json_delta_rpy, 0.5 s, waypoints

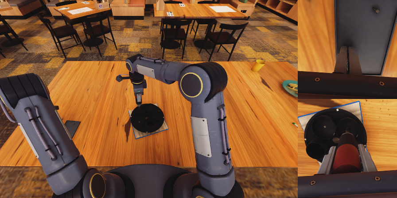R 509 61 195, 0 1 -100, 99 17 1, 37. L 368 539 15, 0 -1 -100, -15 -99 0, 2. Base. Head 0 50. Camera 50 2 729, 64 0 -77, 0 -100 0

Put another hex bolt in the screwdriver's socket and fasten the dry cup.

{"right": {"position": {"x": -0.9, "y": 0.0, "z": 1.2}, "rotation": {"roll": 0.0, "pitch": 0.5, "yaw": -0.1}, "grip": 0.01}, "left": {"position": {"x": -0.5, "y": -1.0, "z": -1.2}, "rotation": {"roll": -0.1, "pitch": 0.0, "yaw": 0.1}, "grip": 0.00}, "base": {"forward": 0.0, "left": 0.1, "turn_left": 0.0}}
